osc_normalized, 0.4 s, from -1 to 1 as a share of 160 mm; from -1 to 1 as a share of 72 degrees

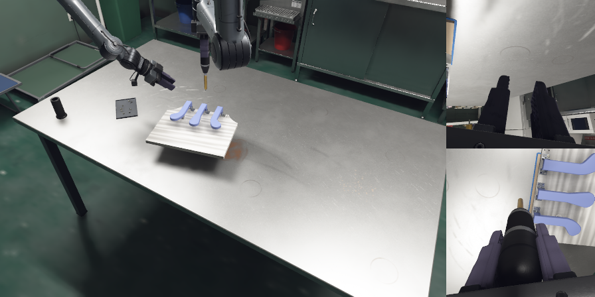R 285 -75 332, -1 1 -100, -92 -40 0, 36. L 293 96 142, 46 -57 -68, 87 44 22, 28. Base. Camera -762 -586 900, 68 28 -68, 39 -92 1

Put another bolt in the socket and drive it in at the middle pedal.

[-0.221, -0.311, -0.176, -0.001, -0.006, -0.107, 1.00, -0.135, 0.517, -0.146, 0.282, 0.011, -0.188, 0.41, 0.000, 0.000, 0.000]
